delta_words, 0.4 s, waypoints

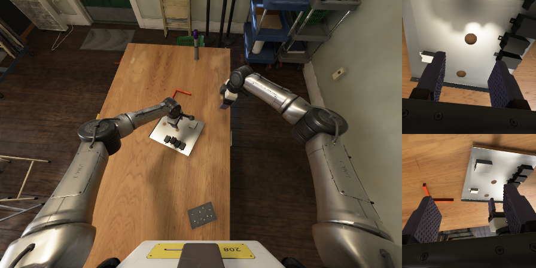R 120 601 429, -28 96 2, -9 -1 -100, 80. L -149 752 372, 0 100 0, -39 0 -92, 56. Base. Head 0 69. Camera 884, 0 93 36, 100 0 0

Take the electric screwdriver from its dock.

R right 1 L right 1 B610491527
